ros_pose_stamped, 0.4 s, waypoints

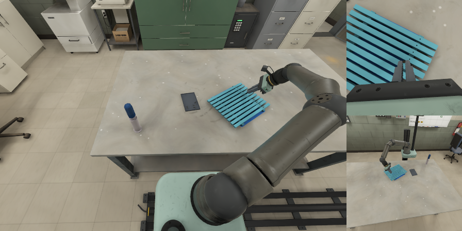R 613 -347 67, 28 43 -86, 89 -44 7, 6. Base. Camera 5 148 674, 57 -1 -82, -2 -100 0
pose: {position: {x: 0.6125, y: -0.3468, z: 0.0666}, orientation: {x: -0.813, y: -0.517, z: -0.243, w: 0.112}}
gripper: {position: 0.0060}
base: {forward: 0.0000, left: 0.0000, turn_left: 0.000}

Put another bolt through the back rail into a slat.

pose: {position: {x: 0.6114, y: -0.3611, z: 0.0496}, orientation: {x: -0.826, y: -0.490, z: -0.242, w: 0.139}}
gripper: {position: 0.0000}
